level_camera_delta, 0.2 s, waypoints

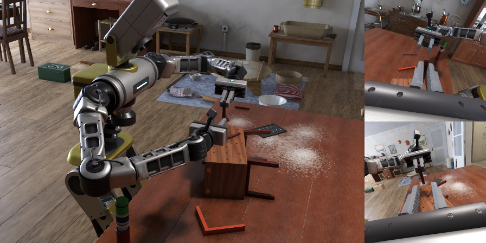R 130 573 1269, 38 1 93, 93 0 -38, 26. L 161 555 1385, -29 27 -92, -95 -1 30, 9. Base. Camera 885, 1 41 91, 100 -2 0

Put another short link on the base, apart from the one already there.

R500500500500500500500 L494479460479506508491 B500500500
